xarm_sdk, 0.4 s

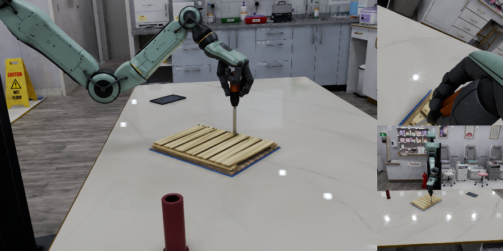R 741 166 165, 4 2 -100, 97 -26 4, 10, tips 5 40 146, 29 59 145, 15 79 149, -13 52 68. Base. Camera 870 -1000 445, -23 92 -32, 97 22 -5
arm.set_servo_cartesian([740.5, 166.4, 165.4, 178.0, -1.8, 75.3])
arm.set_gripper_position(77)
arm.move_thumb(5.0, 39.6, 145.6)
arm.move_index(28.8, 58.8, 145.2)
arm.move_middle(14.6, 79.5, 149.5)
arm.move_ring(-13.4, 52.3, 68.1)
base.move(0.0, 0.0, 0.0)

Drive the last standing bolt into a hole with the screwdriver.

arm.set_servo_cartesian([739.8, 164.5, 159.1, 178.3, -1.4, 74.6])
arm.set_gripper_position(0)
arm.move_thumb(31.2, 76.8, 130.4)
arm.move_index(28.8, 59.2, 146.0)
arm.move_middle(7.0, 50.8, 135.7)
arm.move_ring(-13.3, 52.1, 67.8)
